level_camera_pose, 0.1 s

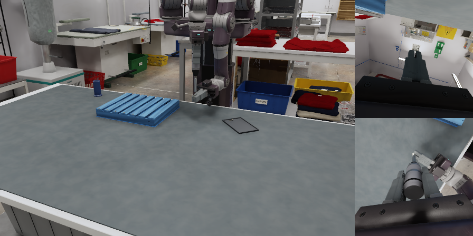R 76 251 1240, -1 100 0, -5 0 100, 33. L 78 421 1248, -61 14 -78, 79 2 -61, 2. Base. Camera 532, 0 38 92, 100 0 0
R519563560499600500495500600033 L520605562439514422579502439002 B500500500

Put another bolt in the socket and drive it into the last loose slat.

R520563560499600500493500600000 L519605562439514422579501438000
